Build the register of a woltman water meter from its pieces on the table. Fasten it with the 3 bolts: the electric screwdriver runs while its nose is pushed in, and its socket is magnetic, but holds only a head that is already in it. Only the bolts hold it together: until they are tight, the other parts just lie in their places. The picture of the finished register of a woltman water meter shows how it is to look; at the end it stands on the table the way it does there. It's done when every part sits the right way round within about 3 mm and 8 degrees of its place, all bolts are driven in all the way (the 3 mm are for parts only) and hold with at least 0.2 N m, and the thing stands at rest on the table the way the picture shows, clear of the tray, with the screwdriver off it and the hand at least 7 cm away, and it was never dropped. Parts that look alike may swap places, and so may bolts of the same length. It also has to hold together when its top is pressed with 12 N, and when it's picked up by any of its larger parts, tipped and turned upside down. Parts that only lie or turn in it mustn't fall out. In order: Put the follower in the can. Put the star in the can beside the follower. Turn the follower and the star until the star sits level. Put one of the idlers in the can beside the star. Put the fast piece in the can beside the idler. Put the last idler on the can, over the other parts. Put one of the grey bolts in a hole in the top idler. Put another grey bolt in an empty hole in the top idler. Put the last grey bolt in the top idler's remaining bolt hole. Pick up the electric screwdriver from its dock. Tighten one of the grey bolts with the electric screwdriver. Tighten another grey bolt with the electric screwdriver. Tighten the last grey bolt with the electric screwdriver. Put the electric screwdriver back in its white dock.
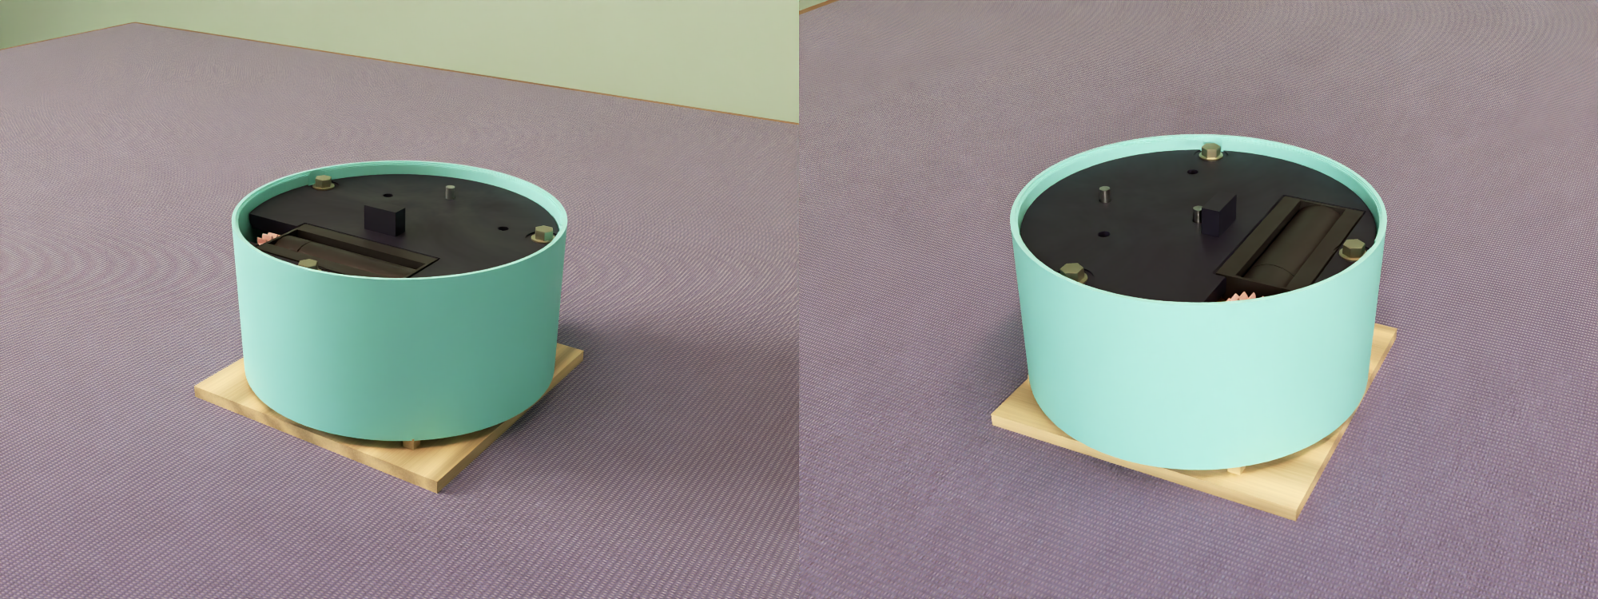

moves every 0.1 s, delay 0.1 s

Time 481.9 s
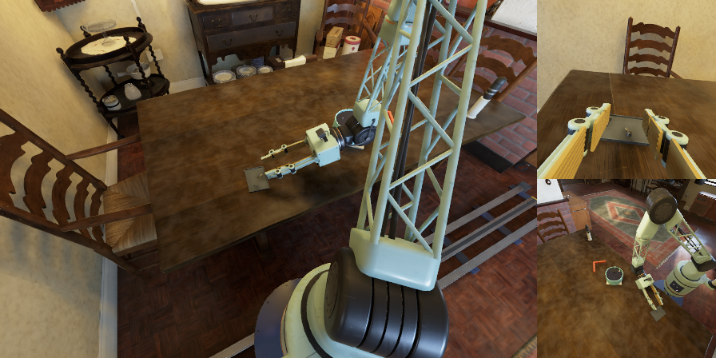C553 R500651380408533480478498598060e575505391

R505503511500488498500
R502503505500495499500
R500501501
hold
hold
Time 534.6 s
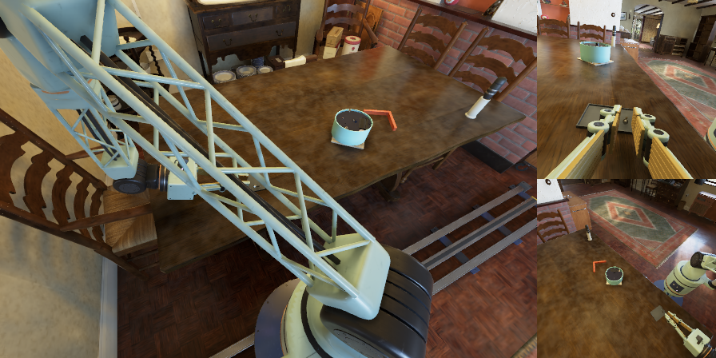C553 R476656366592535519520500402019e425512334

R510509502500503500500
R507507501
R504505501
hold
R500500500
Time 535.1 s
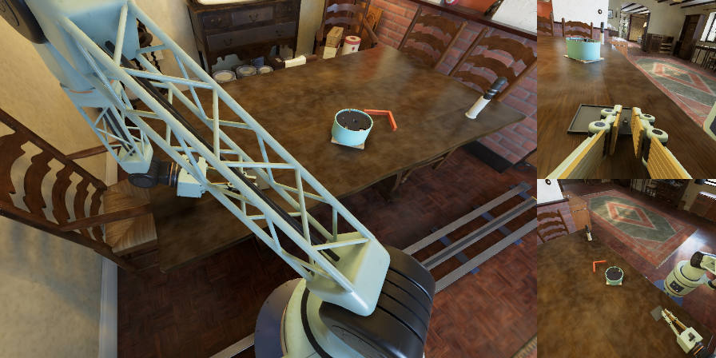C553 R482660367593534512513499401019e426517341

hold
hold
hold
hold
R502501500
R503502500
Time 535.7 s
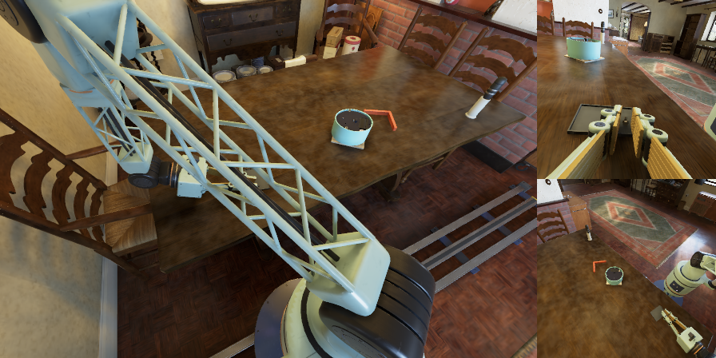C553 R482661367593535513514500401019e426516341

R503503501
R503502501
R503502500
hold
hold
